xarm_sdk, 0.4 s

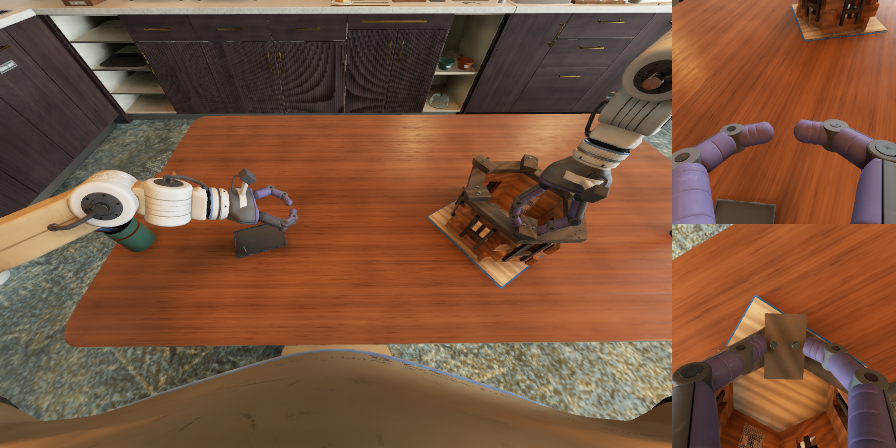R 366 -416 191, -23 13 -97, 49 87 0, 26, tips 0 -21 145, 0 22 146. L 424 97 180, 36 -79 -51, -91 -41 0, 15, tips 0 16 130, 0 -16 130. Base. Head 0 55. Camera 94 -1 588, 57 0 -82, 0 -100 0
right.set_servo_cartesian([365.8, -416.3, 191.5, 179.8, -15.0, 151.0])
right.set_gripper_position(179)
right.move_thumb(0.0, -21.3, 145.1)
right.move_index(0.0, 21.8, 145.9)
left.set_servo_cartesian([424.0, 96.7, 179.6, -179.9, -59.7, -65.8])
left.set_gripper_position(99)
left.move_thumb(0.0, 15.7, 130.3)
left.move_index(0.0, -15.6, 130.5)
base.move(0.0, 0.0, 0.0)
head.move(0.0, 55.1)

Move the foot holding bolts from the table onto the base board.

right.set_servo_cartesian([366.5, -416.7, 187.7, 179.8, -15.0, 151.0])
right.set_gripper_position(53)
right.move_thumb(0.0, 4.7, 133.2)
right.move_index(0.0, -14.5, 127.3)
left.set_servo_cartesian([424.0, 96.7, 179.6, -180.0, -59.7, -65.8])
left.set_gripper_position(95)
left.move_index(0.0, -15.1, 130.8)
base.move(0.0, 0.2, 0.0)
head.move(0.1, 55.1)
